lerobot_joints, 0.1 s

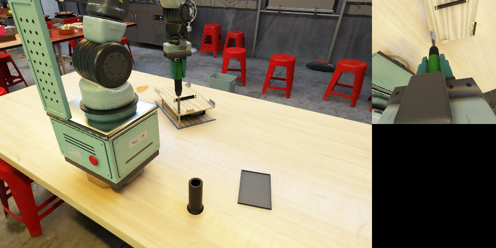R joints 8 17 8 131 -5 32 -54, 343 -34 241, 0 0 -100, 85 -53 0, 30. Camera -430 -567 579, 72 46 -51, 54 -84 -1
{"j1.pos": 7.9, "j2.pos": 16.7, "j3.pos": 8.3, "j4.pos": 131.5, "j5.pos": -5.0, "j6.pos": 32.0, "j7.pos": -53.9, "grip.pos": 32}

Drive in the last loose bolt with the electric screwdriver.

{"j1.pos": 7.7, "j2.pos": 17.7, "j3.pos": 8.2, "j4.pos": 131.8, "j5.pos": -5.3, "j6.pos": 30.9, "j7.pos": -53.7, "grip.pos": 22}
